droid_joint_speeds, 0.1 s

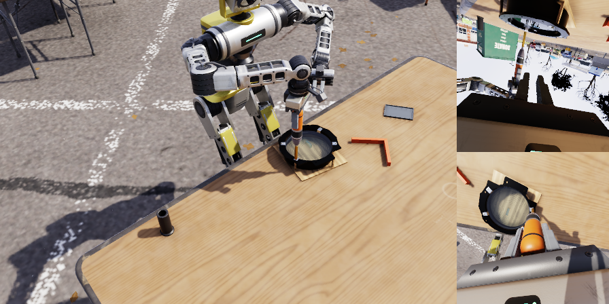R joints 106 30 -97 91 -76 91 35, 468 -113 234, 0 -1 -100, 43 -90 1, 36. L joints -25 65 -16 139 -124 -2 -13, 338 123 163, 64 -76 -10, 76 65 -1, 15. Torso joints 368. Base. Camera 1278 -940 1188, -61 40 -68, 61 79 -8

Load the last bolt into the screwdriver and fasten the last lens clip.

[-0.03, 0.00, -0.01, 0.01, -0.02, -0.03, 0.01, 0.76, 0.00, 0.00, 0.00, 0.00, 0.00, 0.00, 0.00, 0.86, 0.000, 0.000, 0.000, 0.00]
